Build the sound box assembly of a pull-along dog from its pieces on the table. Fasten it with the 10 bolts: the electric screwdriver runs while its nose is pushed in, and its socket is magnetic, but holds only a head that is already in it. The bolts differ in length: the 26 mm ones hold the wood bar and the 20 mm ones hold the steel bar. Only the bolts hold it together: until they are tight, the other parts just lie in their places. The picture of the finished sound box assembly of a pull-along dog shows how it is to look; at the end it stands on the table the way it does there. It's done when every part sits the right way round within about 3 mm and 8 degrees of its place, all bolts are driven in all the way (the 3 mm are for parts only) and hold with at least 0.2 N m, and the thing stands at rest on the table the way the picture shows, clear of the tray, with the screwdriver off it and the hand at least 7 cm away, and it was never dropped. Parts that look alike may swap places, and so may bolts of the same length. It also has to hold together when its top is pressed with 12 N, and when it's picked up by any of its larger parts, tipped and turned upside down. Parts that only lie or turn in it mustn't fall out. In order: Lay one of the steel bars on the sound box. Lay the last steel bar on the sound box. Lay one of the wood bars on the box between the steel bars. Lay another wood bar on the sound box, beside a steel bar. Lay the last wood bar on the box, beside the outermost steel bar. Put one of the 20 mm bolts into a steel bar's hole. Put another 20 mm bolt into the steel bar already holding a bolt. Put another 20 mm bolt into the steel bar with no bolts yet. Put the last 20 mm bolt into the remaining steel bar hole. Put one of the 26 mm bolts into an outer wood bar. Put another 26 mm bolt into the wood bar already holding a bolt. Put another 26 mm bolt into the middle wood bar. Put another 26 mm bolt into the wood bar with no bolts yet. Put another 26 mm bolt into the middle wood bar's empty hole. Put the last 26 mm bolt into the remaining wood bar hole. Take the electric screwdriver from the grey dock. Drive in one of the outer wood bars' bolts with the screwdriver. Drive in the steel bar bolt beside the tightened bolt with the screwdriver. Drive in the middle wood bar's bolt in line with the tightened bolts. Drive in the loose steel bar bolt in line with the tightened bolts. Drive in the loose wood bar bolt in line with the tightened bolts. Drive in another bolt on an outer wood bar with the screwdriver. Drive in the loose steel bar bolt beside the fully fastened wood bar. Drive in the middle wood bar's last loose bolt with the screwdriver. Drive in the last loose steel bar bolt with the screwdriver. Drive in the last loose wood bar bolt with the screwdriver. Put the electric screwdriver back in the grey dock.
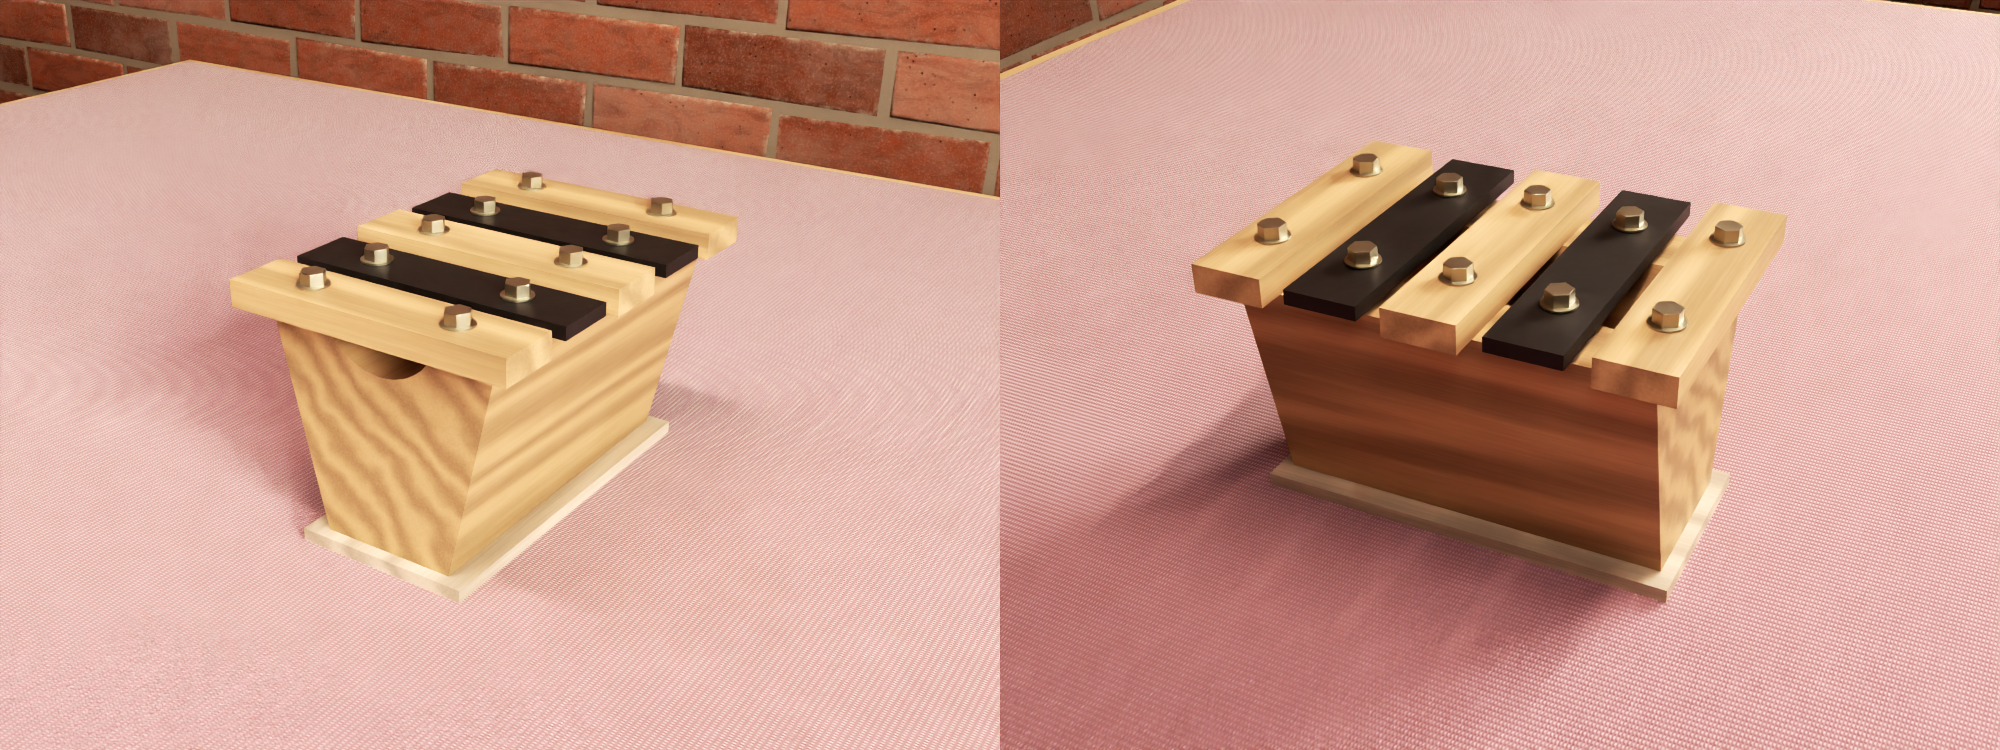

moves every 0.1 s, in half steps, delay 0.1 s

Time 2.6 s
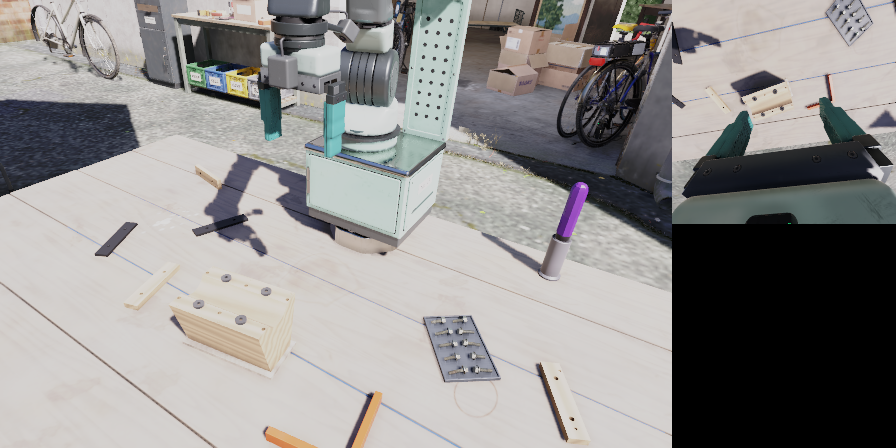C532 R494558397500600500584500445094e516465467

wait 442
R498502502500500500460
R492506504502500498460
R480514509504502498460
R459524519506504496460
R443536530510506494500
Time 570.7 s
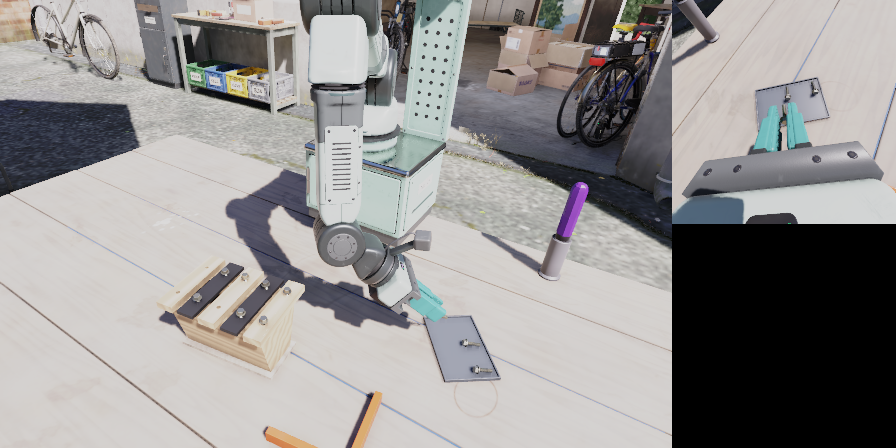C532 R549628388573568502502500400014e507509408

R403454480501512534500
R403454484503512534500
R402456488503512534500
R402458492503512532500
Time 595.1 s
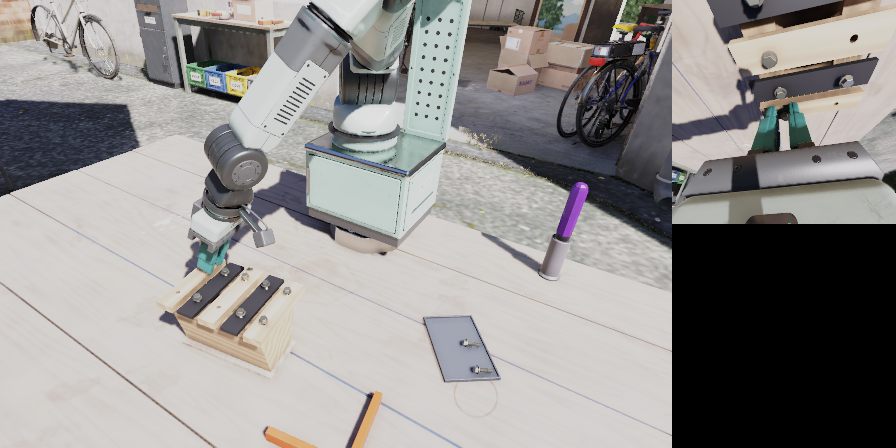C532 R452617403468594514460500408018e521501411

R522468487496498492500
R539472477495496484500
R561480468493494478500e499468528
R579488463489492472500
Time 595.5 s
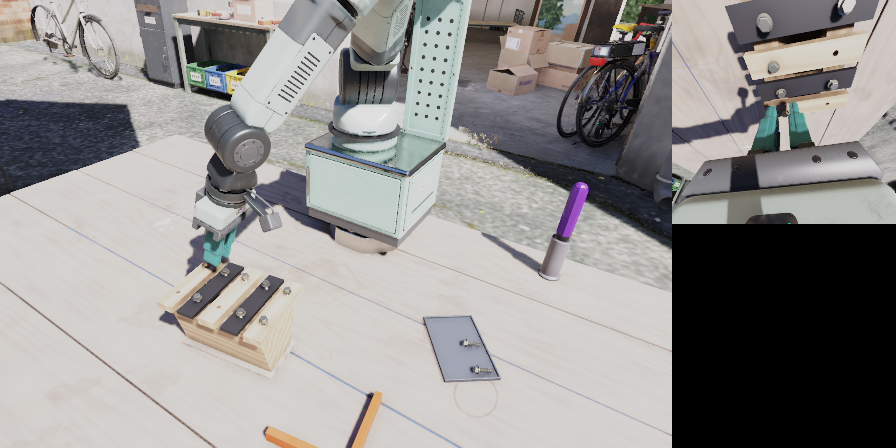C532 R457611400475596510462500408018e522495416

R589496461489490470500
R595498461489490468500
R599498466489490466500
R599498472489492466500
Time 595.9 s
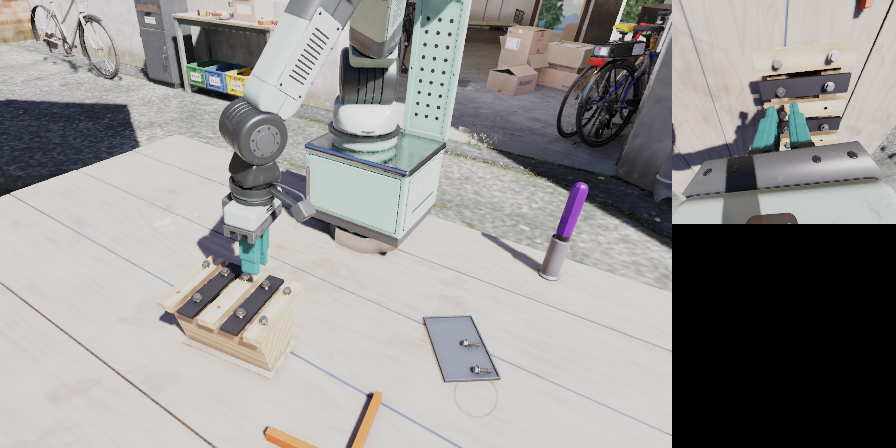C532 R476610392496600501468500405018e520489422

R599504474491490466500
R599512476491490466500
R597520478491490466500e478510491
R597528482491492466500
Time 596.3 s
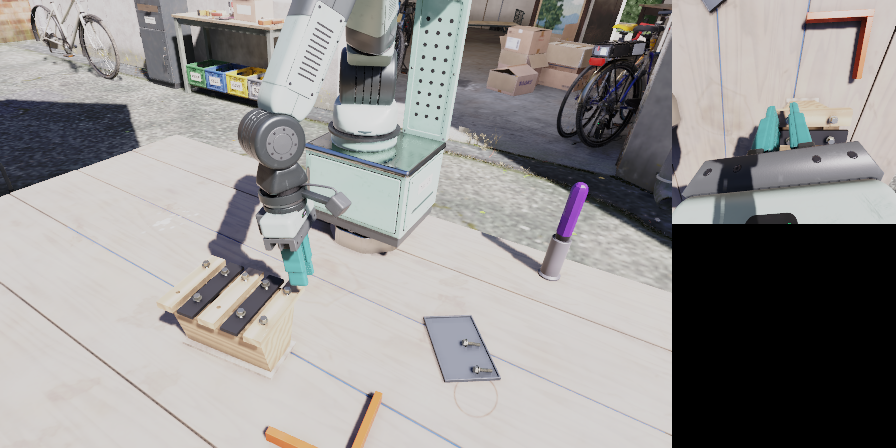C532 R496611386519598495475500403018e516486425

R595536485493492468500
R594538491495492468500
R598540496495490468500
R594538499493490468500
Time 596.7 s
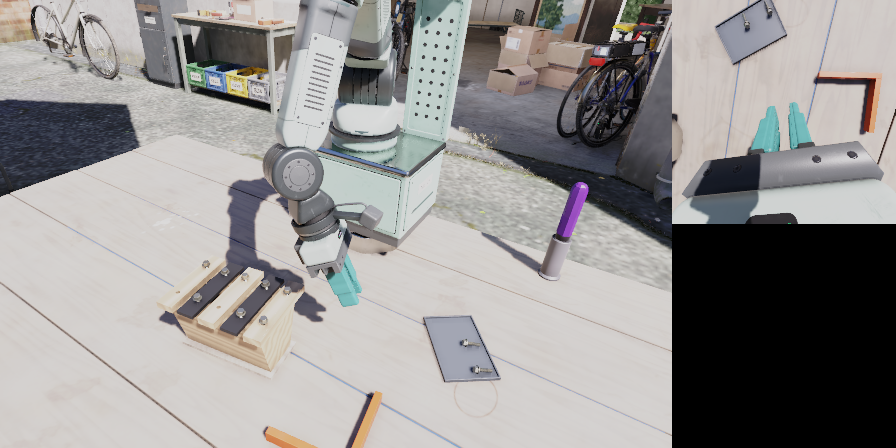C532 R516618383542591492481500402018e511491420

R592538501495492468500
R594540503495492468500
R596538503495492468500
R598538508497492468500
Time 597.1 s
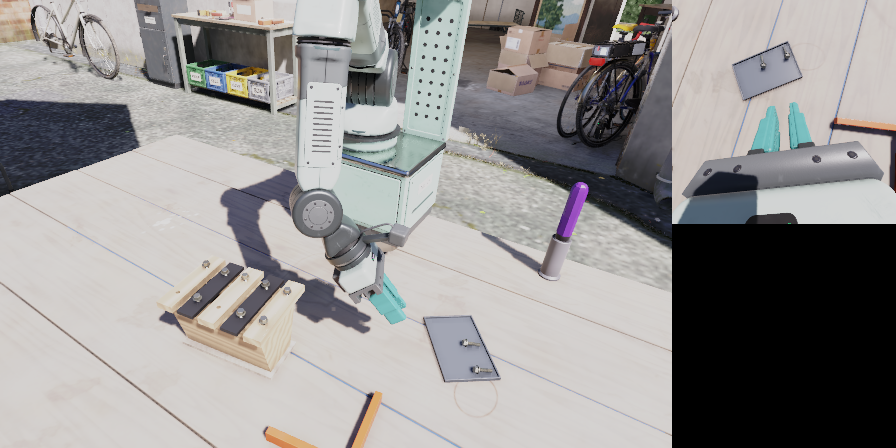C532 R536626383561579492488500401018e504501414

R596538511497490468500
R591538517497490468500e489580460
R589538521499492468500
R581536519499494472500
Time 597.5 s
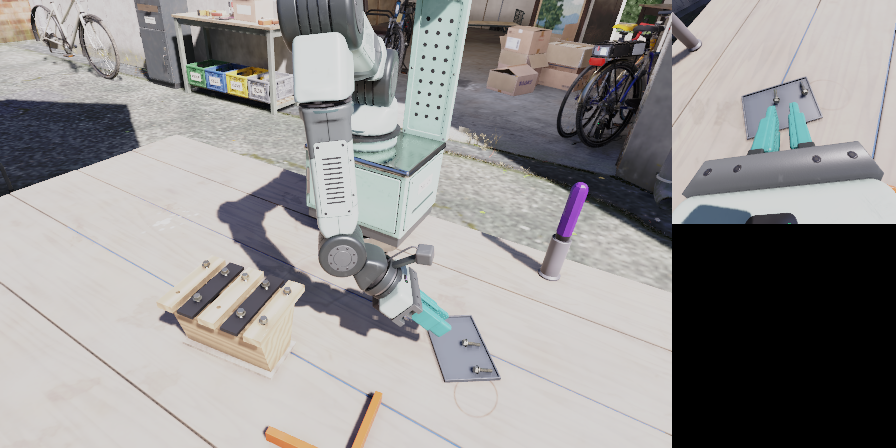C532 R556634385578562495494500400018e501516405

R563534516499494478500
R544528512501496484500
R524520507500498492500
R510512502500500496500
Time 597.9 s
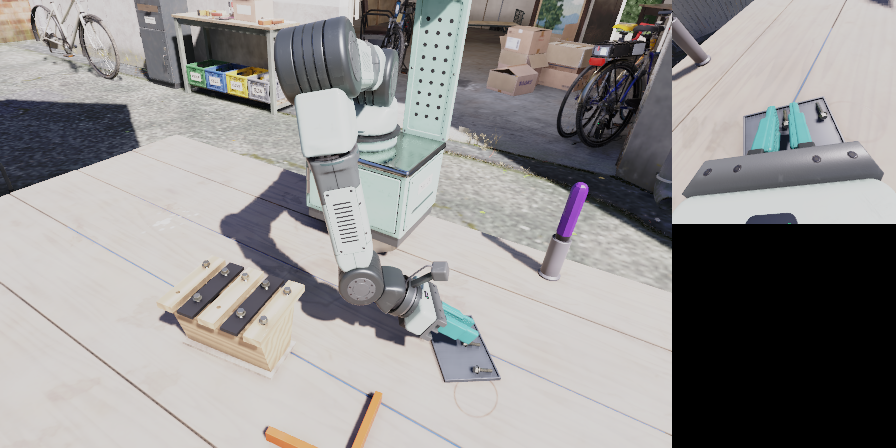C532 R568640388586550498498500400018e500531400

hold
R500500500500500500500
hold
hold
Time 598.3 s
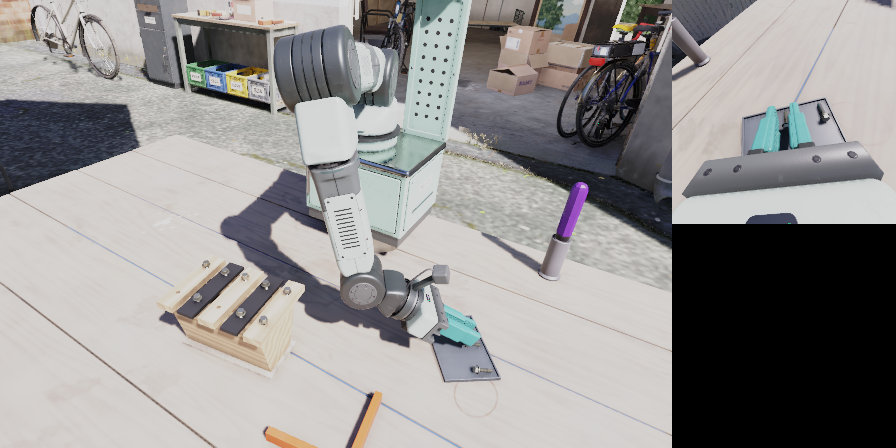C532 R569641388587550498498500400018e500533399

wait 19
R500502500
R500506500
R498510500500498500500
R498514500
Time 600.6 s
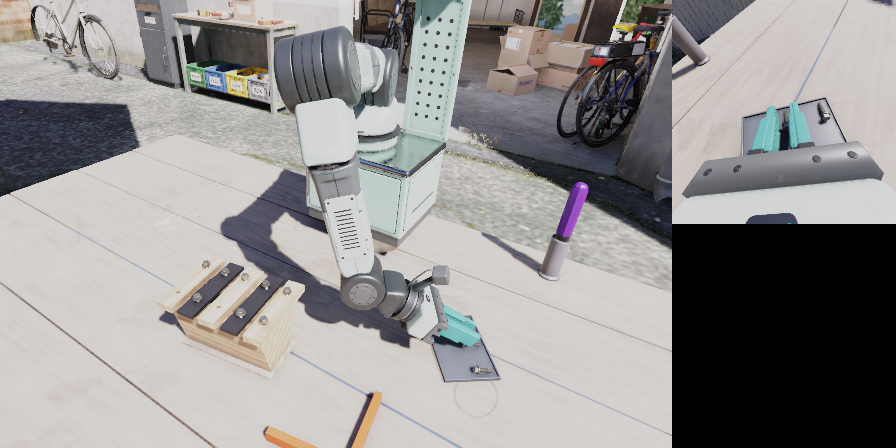C532 R568642388587550499499500400018e500534399

R498516500500498500500
R498516502
R498512500
hold
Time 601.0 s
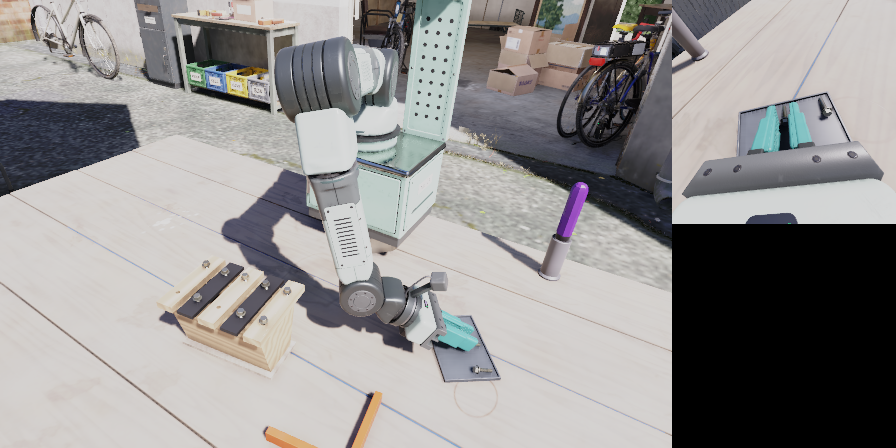C532 R568645388587550500500500400018e500536399

hold
R500500500500500500482
hold
hold
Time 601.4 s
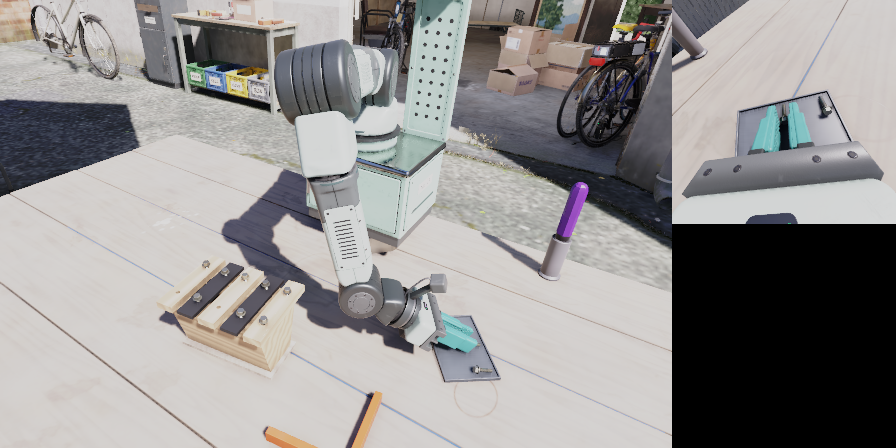C532 R568646388587550500500500400014e500537398

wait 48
R500496500
R500490500
R496478500500500502500
R490468500500502504500
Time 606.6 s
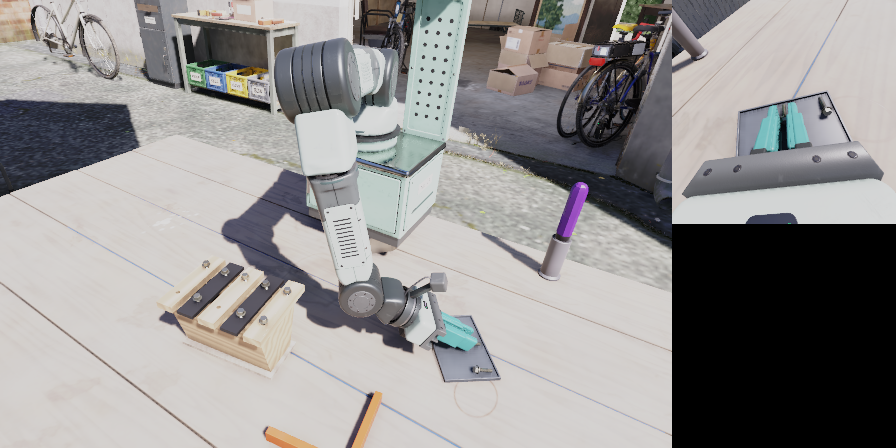C532 R568645388587550500499500400014e500536399

R474460499500504510500
R456456496499506516500
R434456496501508524500
R420456495503512532500
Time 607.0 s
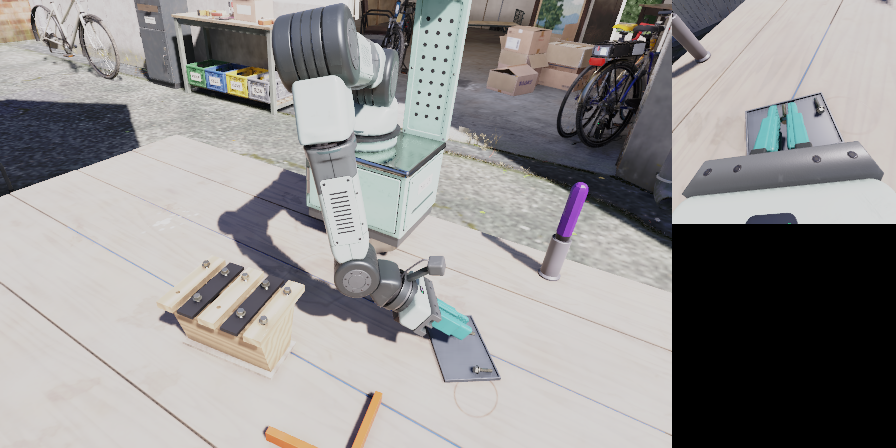C532 R563637388583556497497500400014e499525402

R412456491503512534500
R408456489503512536500
R406458487505512536500
R406460487505512536500
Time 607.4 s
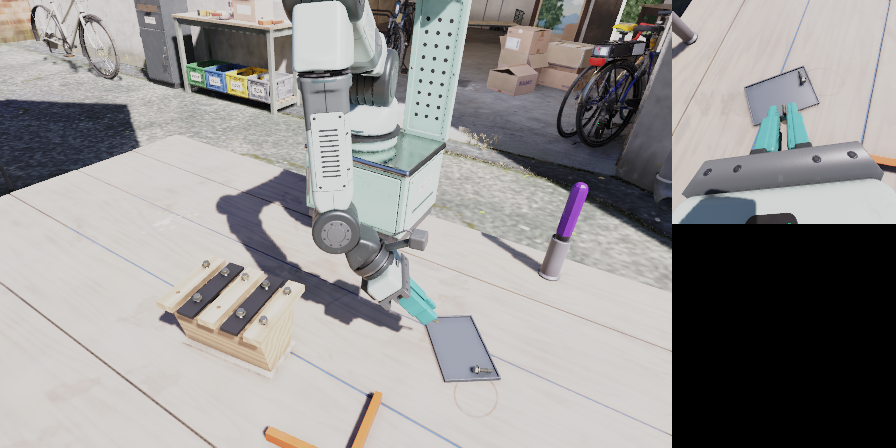C532 R545628386567573492488500401014e502506411

R404460487505514536500
R408460489507514536500
R410458491509512536500
R406456489509512536500
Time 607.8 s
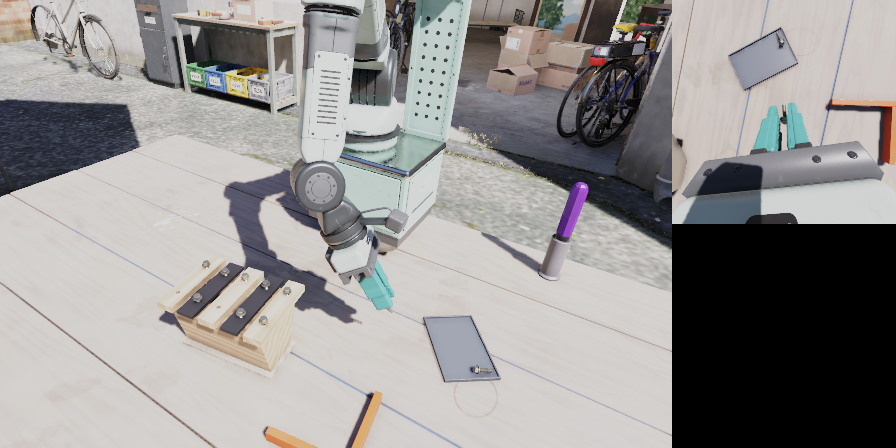C532 R525619384546588490478500402014e509492420

R404456489509514536500
R406458487511514534500
R406464489513512534500e556496502
R406468489513512536500
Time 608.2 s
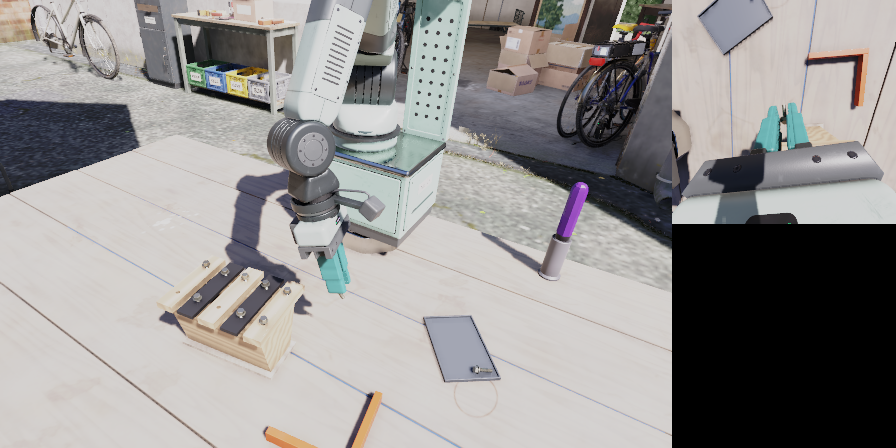C532 R506610382522597493469500405014e518486425

R404478489513514536500
R402488488515514537500
R402502488517514537500
R400510488517512537500
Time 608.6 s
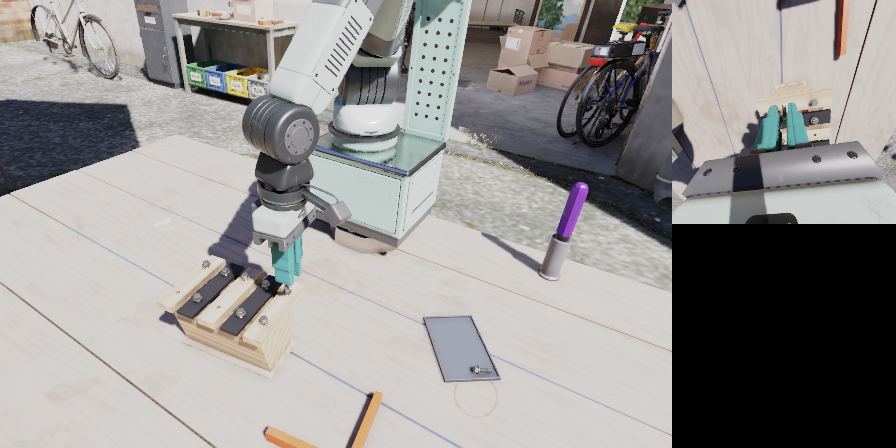C532 R486605381498600502460500408014e527489422

R404520489515512535500
R418526491513510528500
R442530492511508520500
R462530495507504514500
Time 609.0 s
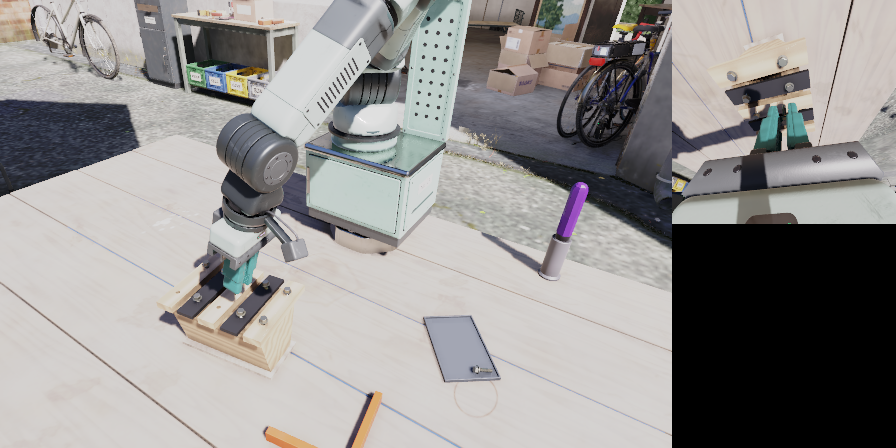C532 R467608379476596514452500412014e531502411

R482522497504502508500
R492514498
hold
R500502500
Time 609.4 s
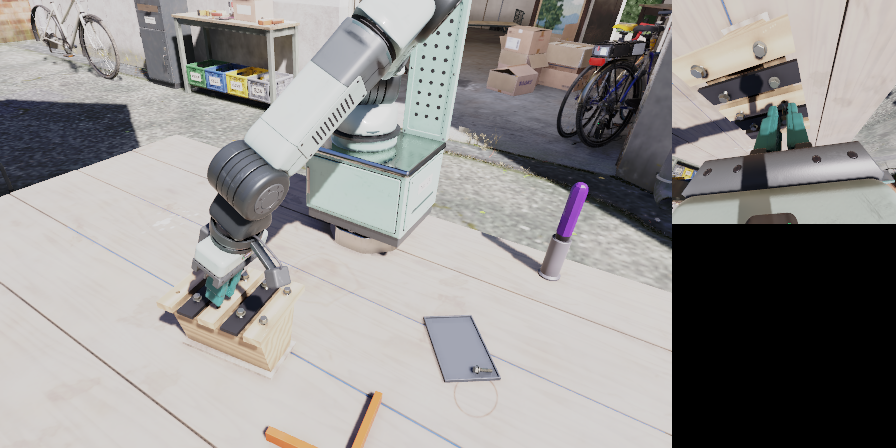C532 R462613378470593518450501414014e532509407

hold
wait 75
R502502500
R502506498
R502508498
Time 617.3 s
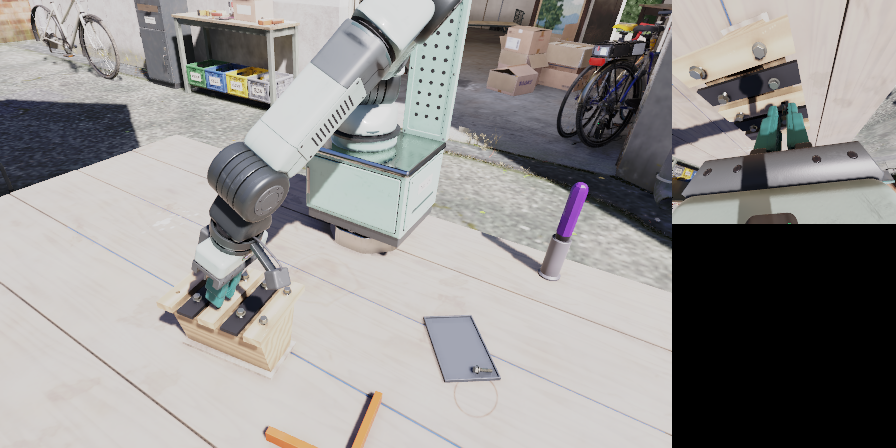C532 R462613378470594518450501414014e532509407

R500506500
R500506500
R500508500
R500510500
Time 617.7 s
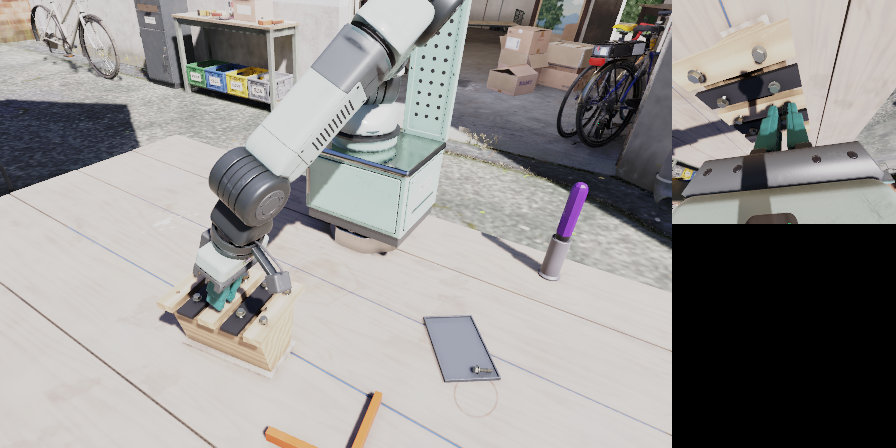C532 R462615378470594518450501414014e532510406

R500512500
R500510500
R500510500
R500508500
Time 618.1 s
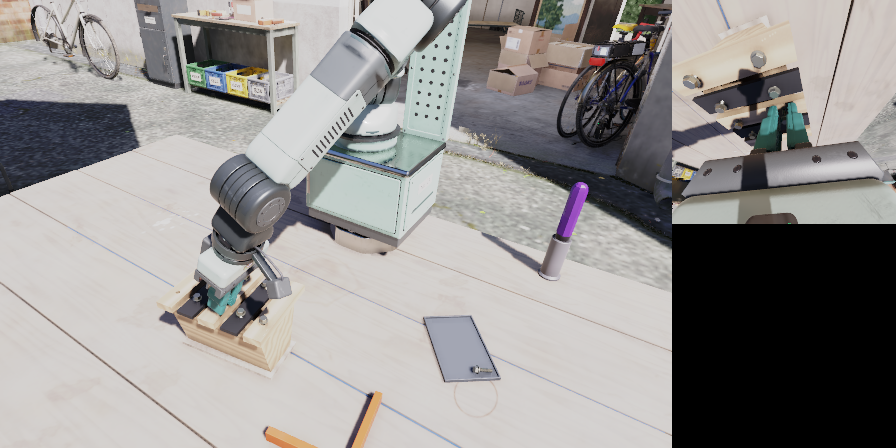C532 R462617378470594518450501414014e531511405

R500508500
hold
hold
hold
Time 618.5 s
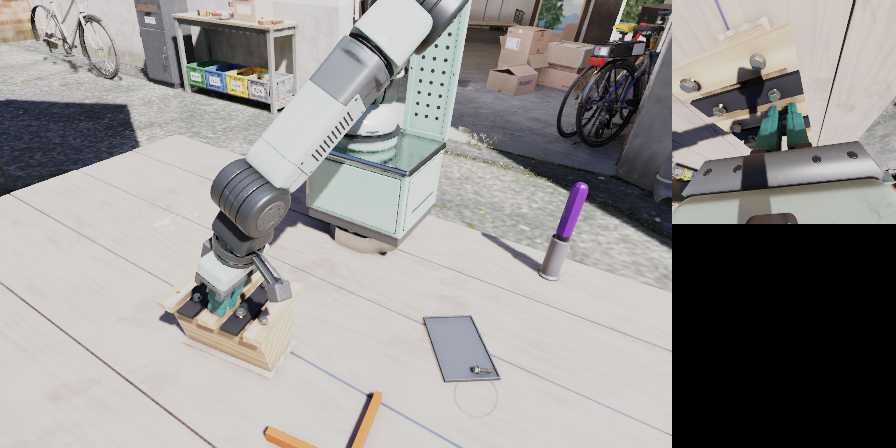C532 R462618378470594518450501414014e531512405

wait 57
R500500500500500500515
R500500500500500500504
hold
hold
hold
hold
hold
hold
hold
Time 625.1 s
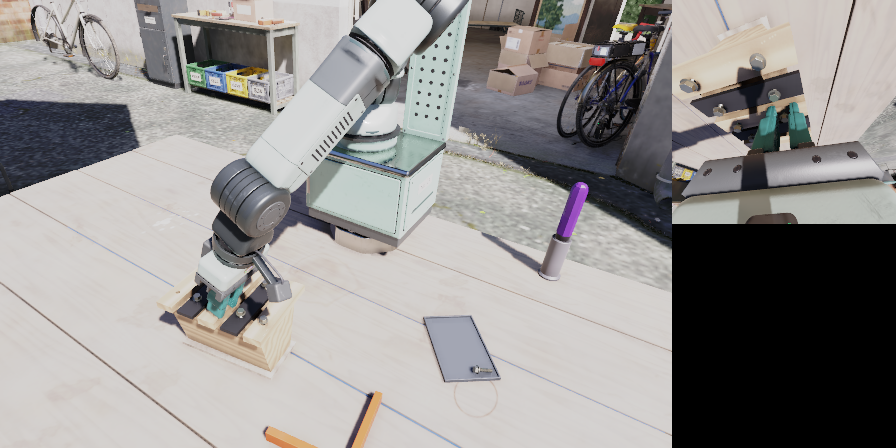C532 R462618378470594518450501414018e531512405

hold
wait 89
R500498502
R502492502
R506484500498500498500
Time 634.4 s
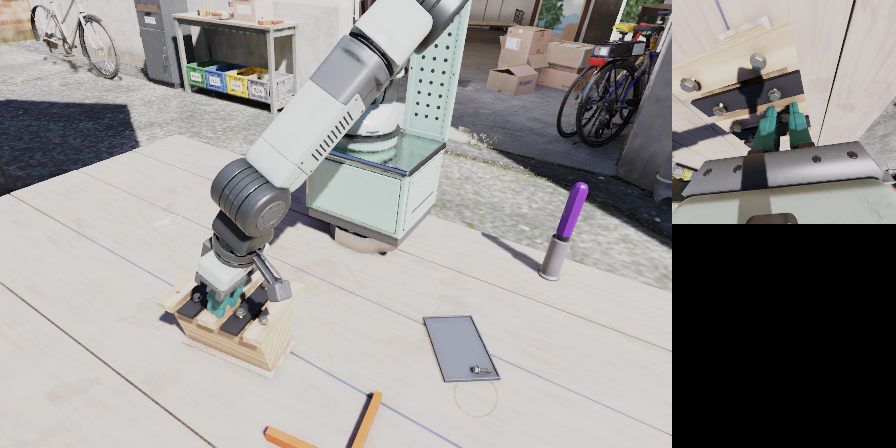C532 R462618378470594518450501414018e531512405

R510476500
R526470499494496492500
R548470498491492484500
R572476497485488475500
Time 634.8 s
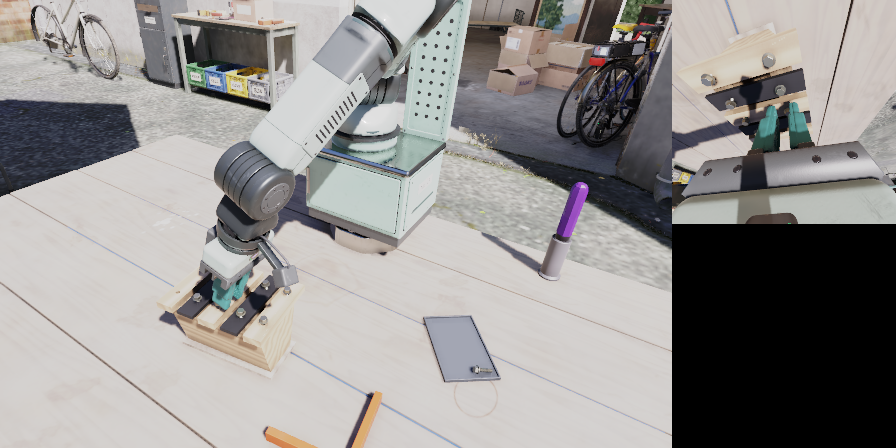C532 R468612378475596513452500412018e531504410

R590488497483484469500
R602498498483484465500
R604504498483484463500
R606510498483482463500
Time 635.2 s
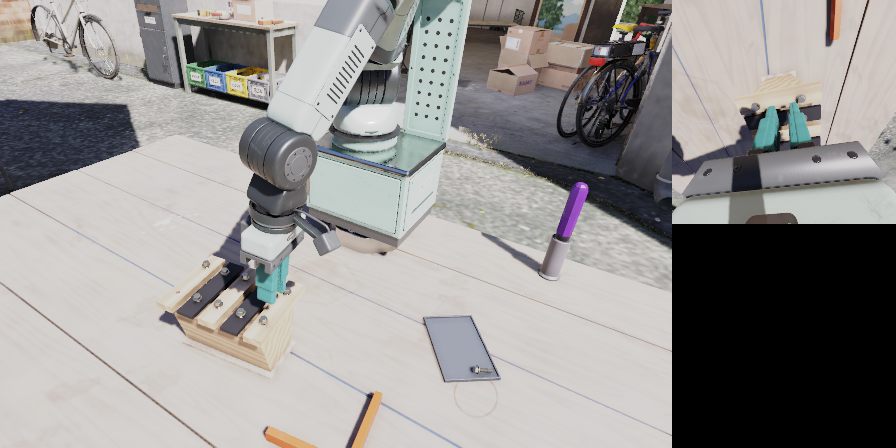C532 R485611377493600501461498408018e528494417

R606518498483482463500
R602526498485482463500
R600532500487482462500e446508494
R600536500489482462500
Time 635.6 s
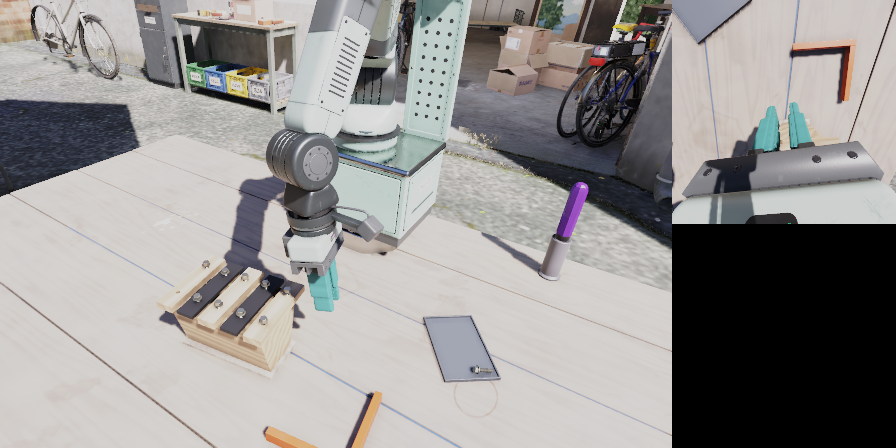C532 R506615376519598490472496404018e519489421

R602538500489482462500
R600538500489482462500
R600540498491482460500
R598540496493482460500
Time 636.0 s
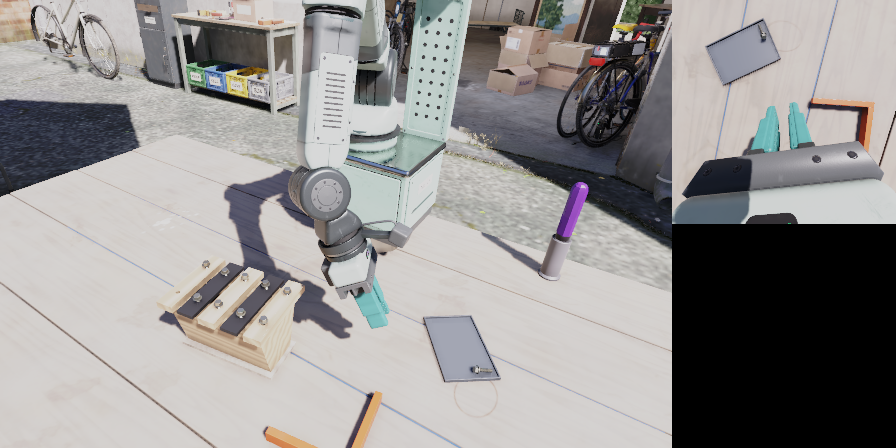C532 R530624376549587488485494401018e505498416

R598538496493482462500
R600536498493482460500
R600536496495482460500
R598538498497482462500
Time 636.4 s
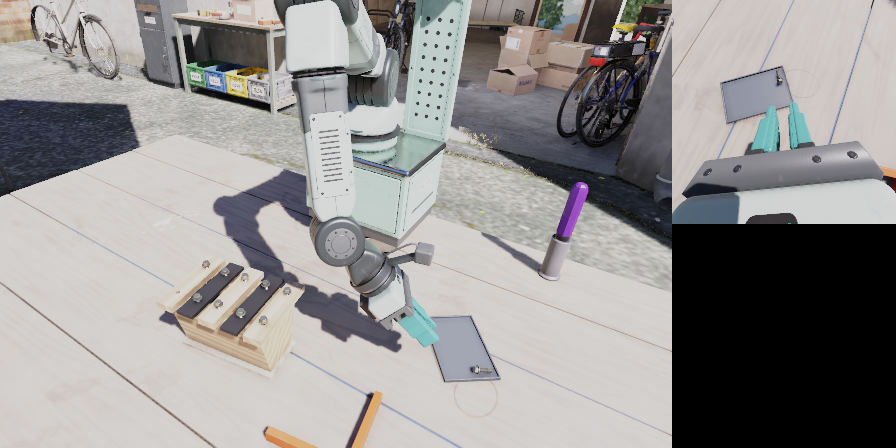C532 R548630375569572491495492400018e499510409

R594540499499482464500
R576538499499486470500
R560536500499488476500
R538528499499492484500
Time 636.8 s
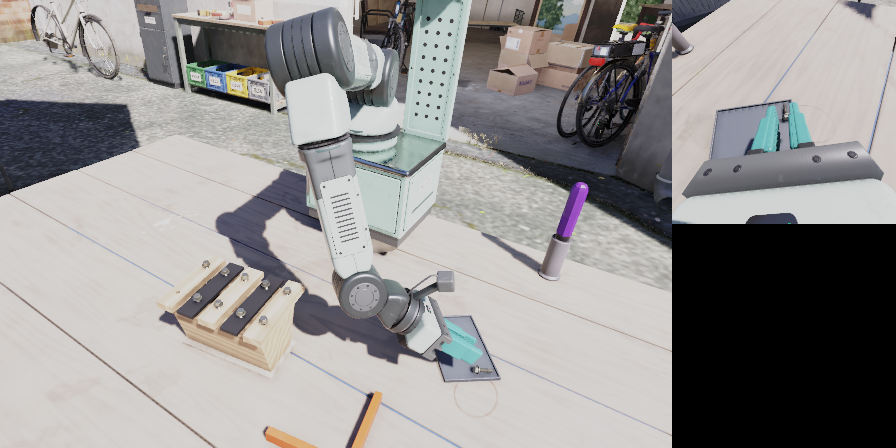C532 R565638374584554499505491401018e497529401

R518518499
hold
R500504500
hold
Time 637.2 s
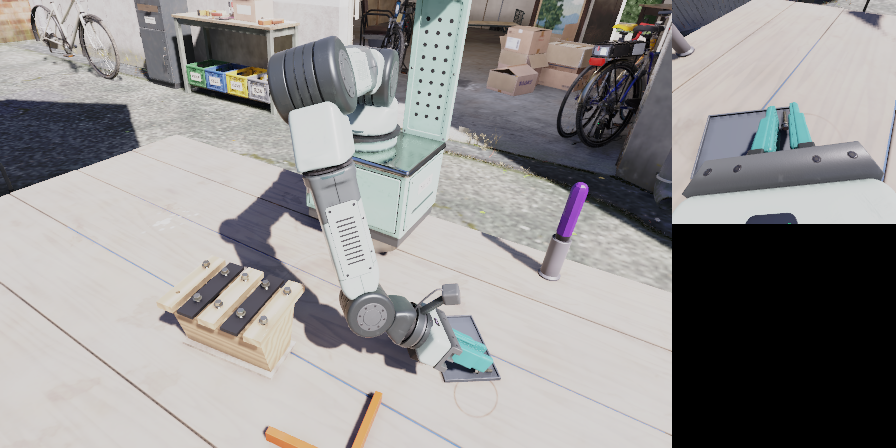C532 R569641373587550501507490401018e498537399

hold
R500500500
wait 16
R500502500
R500504500500500498500
R500508500
R500514500
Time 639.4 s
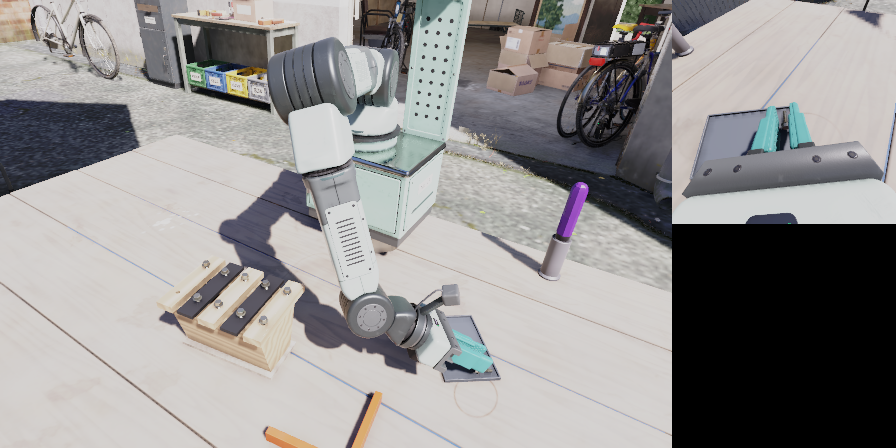C532 R569641374587549501507490401018e498538399

R500516500
R500516500
R500510500
hold
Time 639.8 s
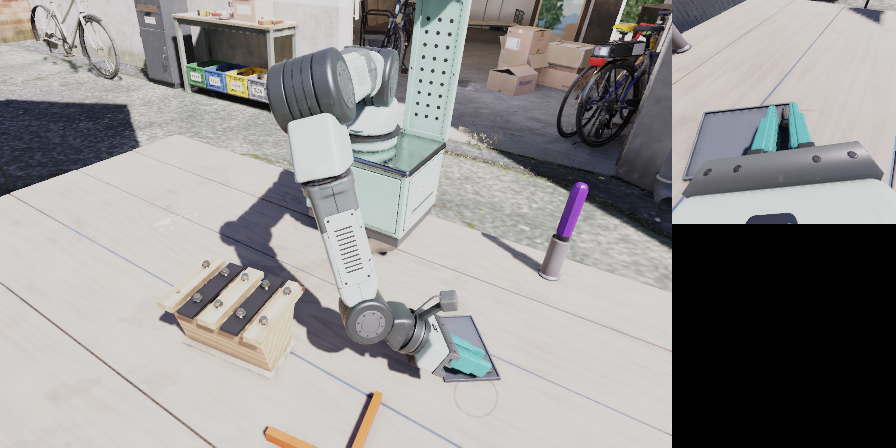C532 R569644373587549501507490401018e498541398

hold
R500500500500500500482
hold
hold
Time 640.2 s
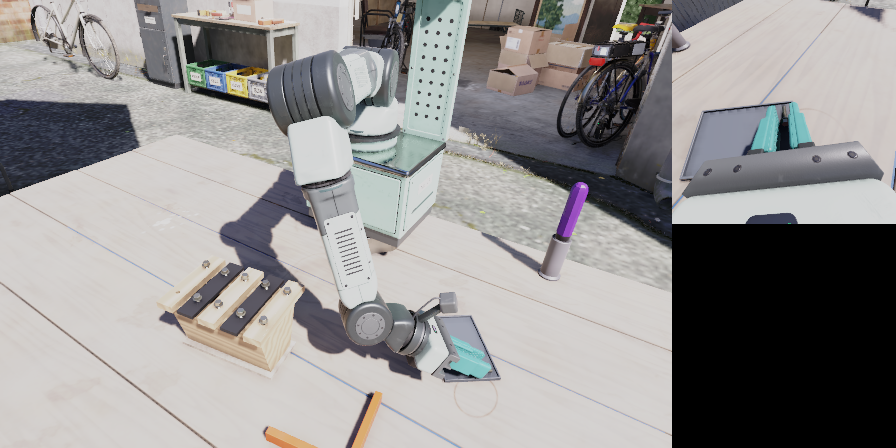C532 R569645374587549501507490401015e498541398

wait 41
R500498500
R500492500
R498482500
R496470500500500502500
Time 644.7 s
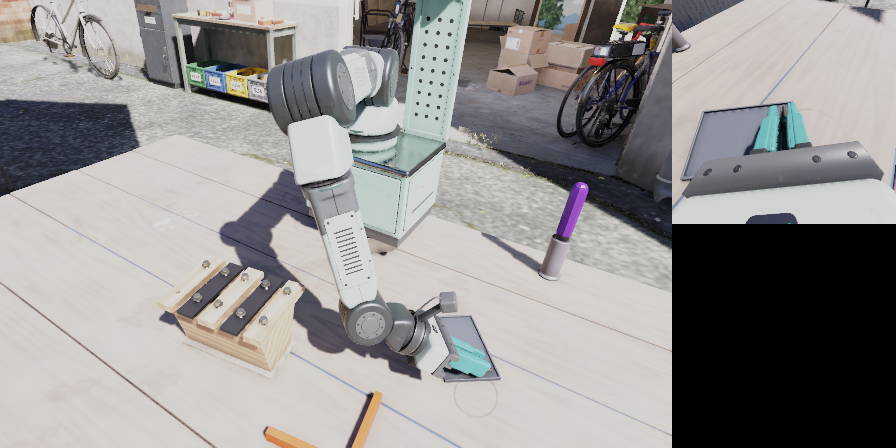C532 R569644374587549501507490401014e498541398

R482460501500502506500e500448510
R466454503500506510500
R444454506499508518500
R428458507501510524500
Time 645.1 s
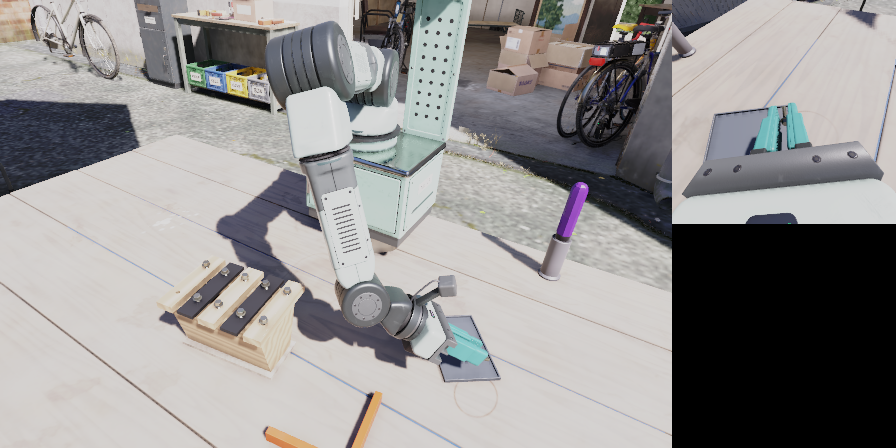C532 R565636374585553499505490401014e497531401

R414458505501512528500
R408462505503514530500
R406460507503514530500
R408460509503512530500
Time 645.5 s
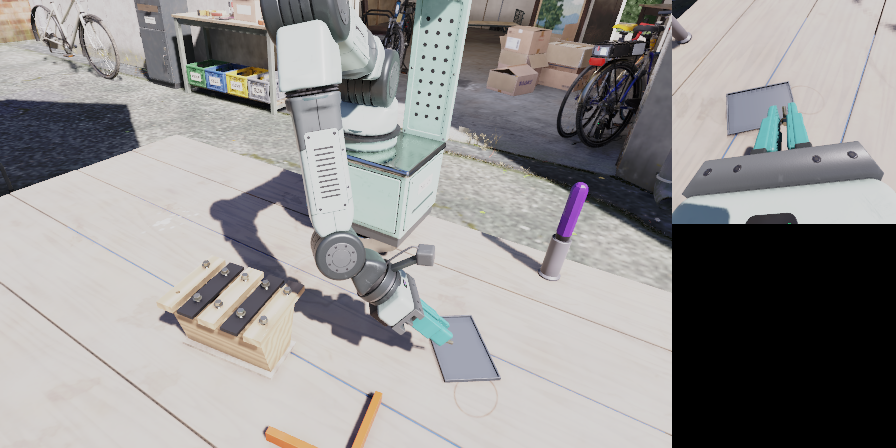C532 R548628375573568493498491400014e496512409

R406458507503512530500
R406456507503512530500
R404456509505514532500
R408458509507514532500
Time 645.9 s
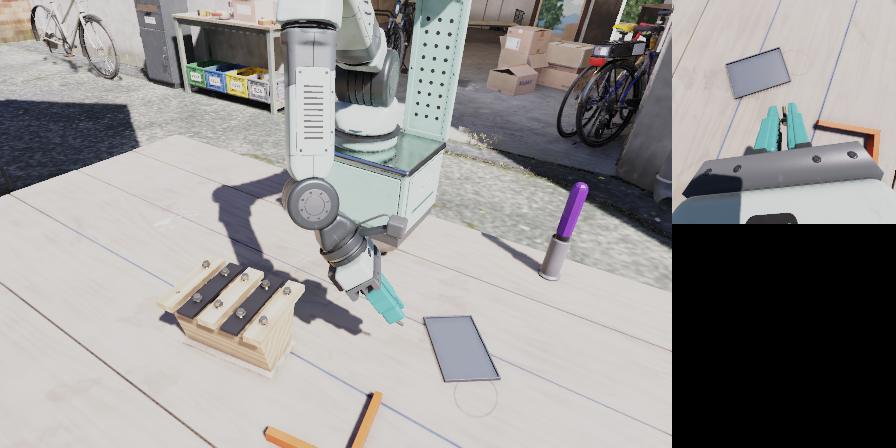C532 R529619377556582488490492401014e499497418

R406458509507514532500
R402458508507512532500
R404462509507512530500
R404464507509514530500
